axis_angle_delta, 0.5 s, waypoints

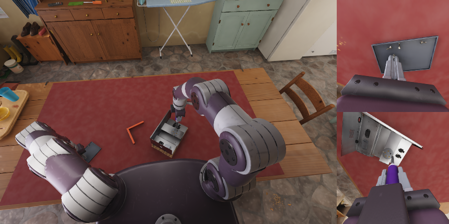R 437 -123 987, 0 -1 -100, 100 0 0, 31. L 335 502 776, -6 -4 -100, 53 -85 0, 2. Base. Camera 12 -7 1725, 53 -7 -84, -13 -99 0

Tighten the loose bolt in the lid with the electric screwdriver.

right position: -0.2 0.0 -0.7; gripper: 2.1
left position: 0.0 0.0 -0.1; rotation: -0.58 0.80 -0.13 0.1; gripper: 0.0
base: 0.0 0.0 0.0
